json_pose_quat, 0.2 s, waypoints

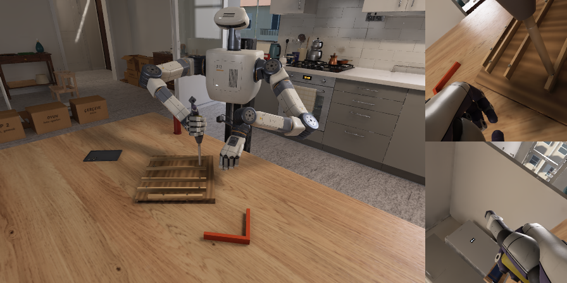R 611 135 242, 19 96 20, 94 -24 25, 0, tips 67 94 80, 21 42 83, 5 40 80, -11 39 78, -29 45 75. L 586 199 43, 0 0 -100, -100 9 0, 3, tips 18 -34 106, 18 -60 108, 7 -44 74, -10 -40 66, -21 -39 59. Base. Camera 1373 500 564, -82 -38 -43, -43 90 1
{"right": {"position": [0.611, 0.135, 0.242], "rotation": [0.409, -0.434, -0.461, -0.658], "gripper": 0.000, "thumb": [0.067, 0.094, 0.080], "index": [0.021, 0.042, 0.083], "middle": [0.005, 0.040, 0.080], "ring": [-0.011, 0.039, 0.078], "little": [-0.029, 0.045, 0.075]}, "left": {"position": [0.586, 0.199, 0.043], "rotation": [0.001, -0.675, 0.738, 0.000], "gripper": 0.003, "thumb": [0.018, -0.034, 0.106], "index": [0.018, -0.060, 0.108], "middle": [0.007, -0.044, 0.074], "ring": [-0.010, -0.040, 0.066], "little": [-0.021, -0.039, 0.059]}, "base": [0.000, 0.000, 0.000]}

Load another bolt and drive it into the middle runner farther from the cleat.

{"right": {"thumb": [0.065, 0.095, 0.081], "index": [0.021, 0.041, 0.078], "middle": [0.005, 0.041, 0.075], "ring": [-0.011, 0.040, 0.073], "little": [-0.029, 0.045, 0.074]}, "left": {"thumb": [0.018, -0.033, 0.106], "middle": [0.006, -0.043, 0.073], "ring": [-0.010, -0.041, 0.066]}}
